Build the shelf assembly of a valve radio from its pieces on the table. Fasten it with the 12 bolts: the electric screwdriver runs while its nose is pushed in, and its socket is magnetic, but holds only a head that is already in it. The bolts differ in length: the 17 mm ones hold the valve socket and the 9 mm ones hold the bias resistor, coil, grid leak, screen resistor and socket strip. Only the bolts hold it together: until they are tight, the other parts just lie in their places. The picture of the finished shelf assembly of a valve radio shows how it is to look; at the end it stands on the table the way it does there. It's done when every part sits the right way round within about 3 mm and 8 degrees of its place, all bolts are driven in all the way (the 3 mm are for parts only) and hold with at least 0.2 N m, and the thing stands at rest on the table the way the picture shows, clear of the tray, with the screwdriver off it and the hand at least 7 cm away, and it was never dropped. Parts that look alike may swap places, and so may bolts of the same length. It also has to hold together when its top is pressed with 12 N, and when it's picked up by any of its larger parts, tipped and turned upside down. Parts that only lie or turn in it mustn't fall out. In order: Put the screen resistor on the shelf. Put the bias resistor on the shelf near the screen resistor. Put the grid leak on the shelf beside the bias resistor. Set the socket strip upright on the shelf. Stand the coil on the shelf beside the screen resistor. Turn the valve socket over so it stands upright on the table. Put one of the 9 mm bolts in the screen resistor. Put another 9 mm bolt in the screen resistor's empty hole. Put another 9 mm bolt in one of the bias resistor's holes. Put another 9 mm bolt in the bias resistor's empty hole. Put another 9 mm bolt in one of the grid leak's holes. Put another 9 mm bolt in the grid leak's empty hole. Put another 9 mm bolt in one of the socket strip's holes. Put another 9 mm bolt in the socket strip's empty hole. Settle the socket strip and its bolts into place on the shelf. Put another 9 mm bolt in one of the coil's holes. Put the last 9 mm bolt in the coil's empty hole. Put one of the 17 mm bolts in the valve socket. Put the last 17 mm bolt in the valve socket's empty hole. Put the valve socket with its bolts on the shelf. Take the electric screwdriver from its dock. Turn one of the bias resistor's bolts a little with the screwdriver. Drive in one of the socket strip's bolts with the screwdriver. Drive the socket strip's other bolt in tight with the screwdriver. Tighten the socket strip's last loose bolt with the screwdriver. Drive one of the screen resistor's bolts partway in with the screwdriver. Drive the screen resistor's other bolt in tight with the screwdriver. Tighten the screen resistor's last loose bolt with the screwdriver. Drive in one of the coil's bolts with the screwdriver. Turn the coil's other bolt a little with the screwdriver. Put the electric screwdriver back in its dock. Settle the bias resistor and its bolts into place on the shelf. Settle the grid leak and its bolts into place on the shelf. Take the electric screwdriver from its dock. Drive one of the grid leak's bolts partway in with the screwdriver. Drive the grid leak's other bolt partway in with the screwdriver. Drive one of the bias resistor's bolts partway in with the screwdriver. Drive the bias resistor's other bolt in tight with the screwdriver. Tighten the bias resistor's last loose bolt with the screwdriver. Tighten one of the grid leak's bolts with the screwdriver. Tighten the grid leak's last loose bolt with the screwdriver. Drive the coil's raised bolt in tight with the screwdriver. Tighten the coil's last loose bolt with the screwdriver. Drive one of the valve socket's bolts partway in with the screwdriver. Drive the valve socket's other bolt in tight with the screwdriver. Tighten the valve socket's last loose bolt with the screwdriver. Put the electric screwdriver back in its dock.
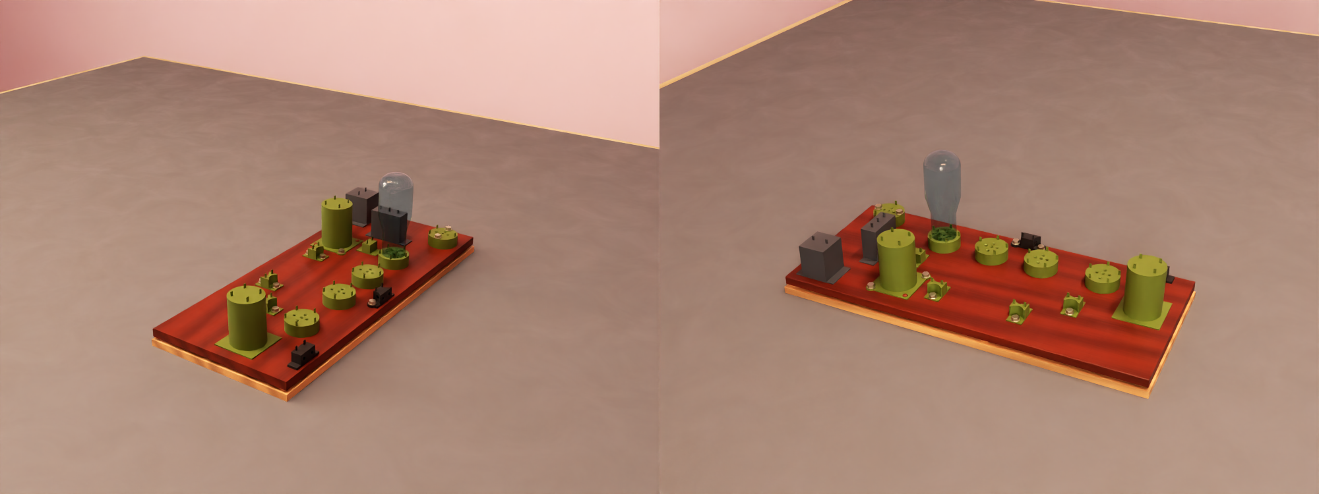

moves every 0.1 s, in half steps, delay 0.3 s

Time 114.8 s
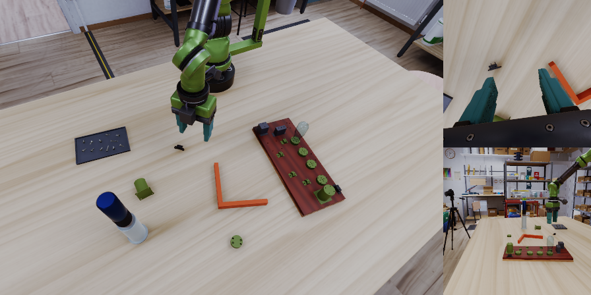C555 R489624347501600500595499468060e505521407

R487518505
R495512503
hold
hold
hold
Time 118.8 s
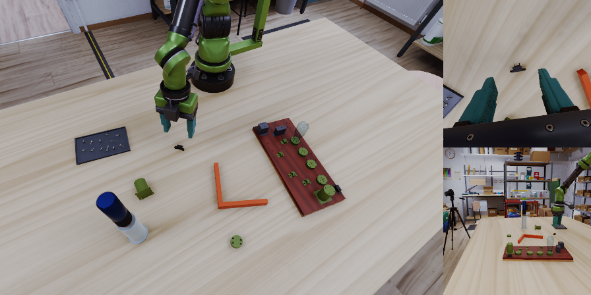C555 R479631353498600493597501477060e502520408

R500526500
R499514498
hold
R502502499
hold
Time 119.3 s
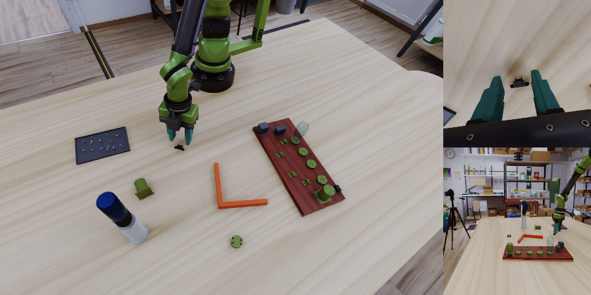C555 R478642353498600492597501477040e502523401

R500500500
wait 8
R500500500498500501484
R500506500498502501500
R501510502
R501512502
R500512500
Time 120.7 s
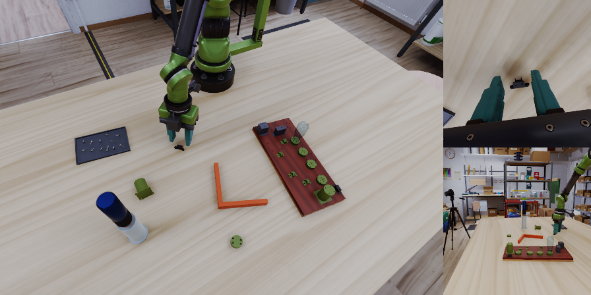C555 R478642353497600492597501477040e502523400

R500510500
R500508500499500498476
hold
hold
hold
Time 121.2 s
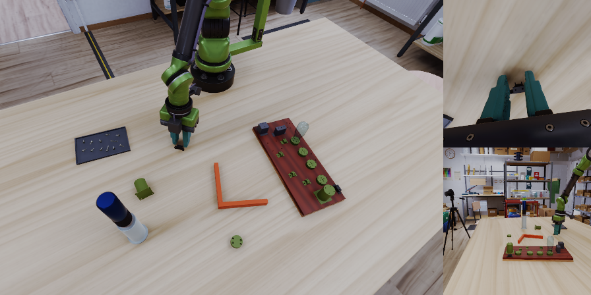C555 R479645353497600491597501476024e502525398

hold
hold
hold
hold
hold
hold
hold
hold
hold
R500502500
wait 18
R504494500503496501500
R511482499504490500500
R527472495509480500500
R544470492515468499500
R556472490520456498500
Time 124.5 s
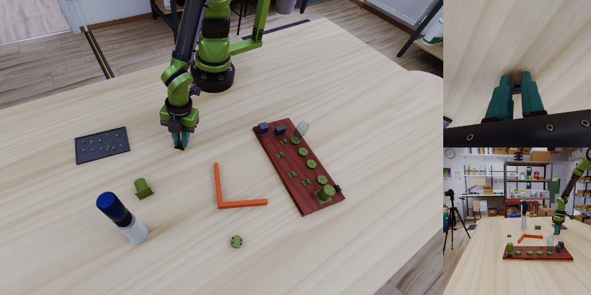C555 R479645353498600492597500477017e501525398

R563474486522448499500
R566478487524446503500
R566480487523446505500
R568482486523444508500
R569484485522444511500
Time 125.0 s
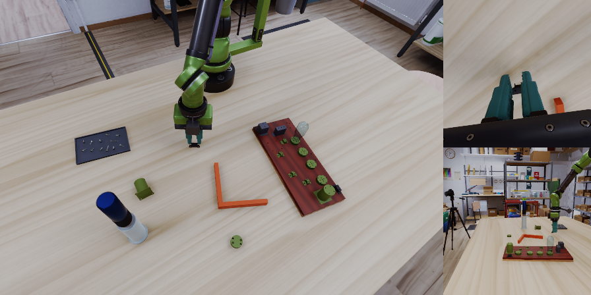C555 R491638351499600506599500510017e506524400

R570486487521446514500
R570486487519446515500
R570488487518446515500
R569490485517446518500
R569490485513446520500
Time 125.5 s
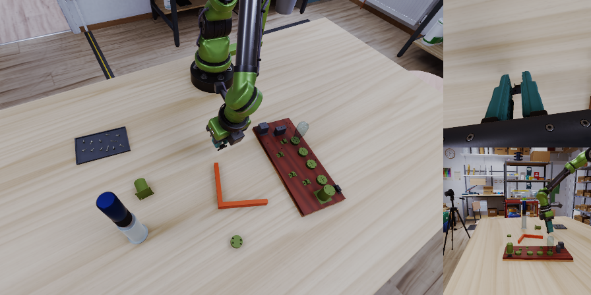C555 R509633347482596523581501559017e515529394

R569488485512446521500
R568488488510446522500
R568490488508446523500
R569492489504446523500
R569492489502444524500
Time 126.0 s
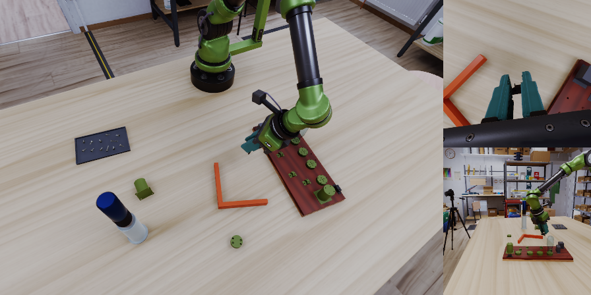C555 R528629343454587520541501591017e529536391

R570492491500444525500
R571492493497446524500
R573496496494444522500
R574502503492444523500
R576506509489444522500
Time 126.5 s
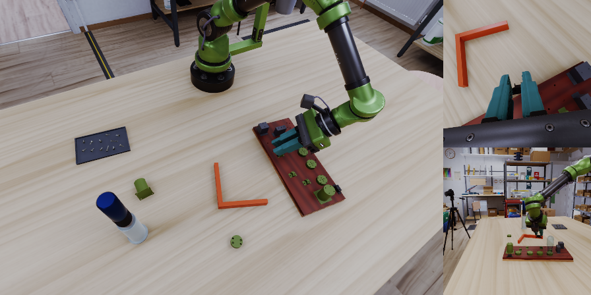C555 R547627340432573493490500599017e545544395

R573510513488444520500
R574516519486444517500
R575522525484446516500
R574526530483446514500
R571530534482448512500
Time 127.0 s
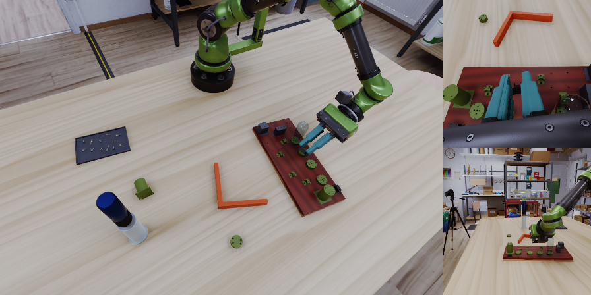C555 R568627341433556451441500581017e556548407

R564530533484452509500
R553530530486460508500
R540526524489468504500
R530522518492476502500
R519516510494484501500
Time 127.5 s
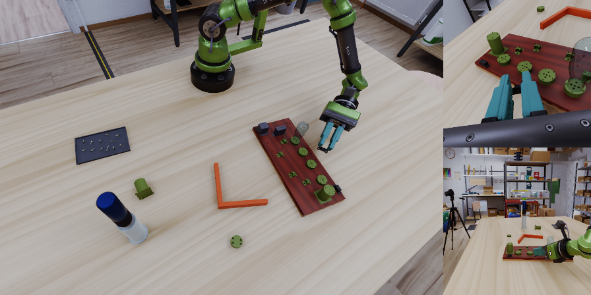C555 R587635349460538416410500543017e565554420

R510512506496492502500
R504506503
R503502501
hold
hold
